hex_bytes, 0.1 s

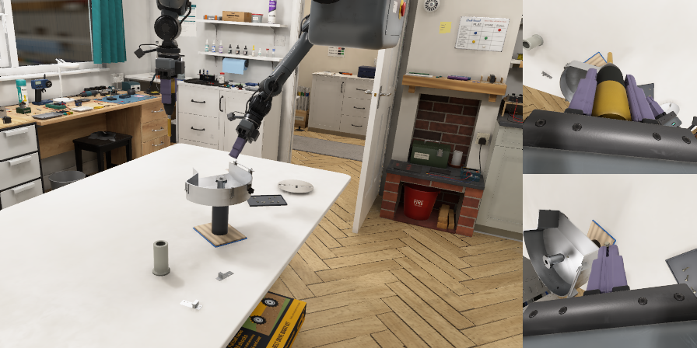R -71 448 1478, -40 78 -47, 16 57 81, 2. L -272 234 1329, 0 100 0, 16 0 99, 36. Base. Camera 652, 2 33 94, 100 -6 0

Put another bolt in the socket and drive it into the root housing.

8C37428258D388C687FFF800800800800800800B55800800800
